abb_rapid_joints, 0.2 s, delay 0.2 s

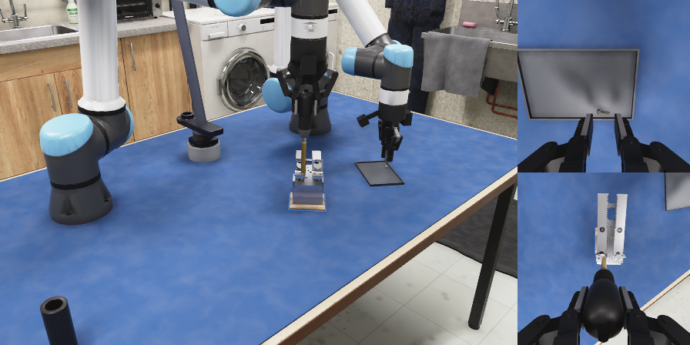R joints 32 7 93 99 88 -103, 438 -19 274, -4 3 -100, 71 71 -1, 35. L joints -7 1 138 139 90 47, 438 334 54, 0 0 -100, -81 58 0, 25. Camera 1119 -760 592, -68 59 -44, 66 75 -1
T_ROB_R: MoveAbsJ [31.5,7.0,93.1,98.8,87.6,-103.5], vmax, fine, tool0;
T_ROB_R: g_MoveTo 34.9;
T_ROB_L: MoveAbsJ [-7.3,0.5,138.0,138.6,90.3,47.1], vmax, fine, tool0;
T_ROB_L: g_MoveTo 25.0;

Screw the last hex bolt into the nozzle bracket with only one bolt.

T_ROB_R: MoveAbsJ [31.5,7.0,93.0,98.7,87.5,-103.5], vmax, fine, tool0;
T_ROB_R: g_MoveTo 0.0;
T_ROB_L: MoveAbsJ [-7.3,1.2,138.3,139.5,90.3,47.1], vmax, fine, tool0;
